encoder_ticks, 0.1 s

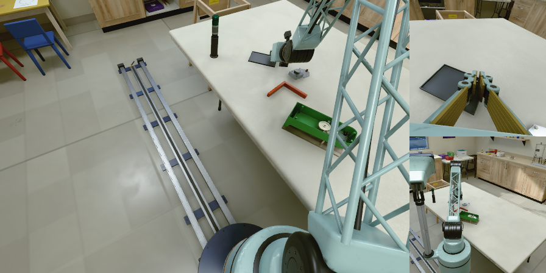R joints 9 50 110 -11 -35 4, 1025 -128 33, 82 -2 -57, -3 -100 0, 6. Torso joints 7. Base. Head 2 57. Camera 51 213 663, 55 2 -84, 4 -100 0
2154,2620,3301,1925,1646,2096,6,7,0,0,2048,2076,2692

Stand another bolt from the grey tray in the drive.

2152,2589,3295,1923,1704,2076,4,7,0,0,2048,2076,2692
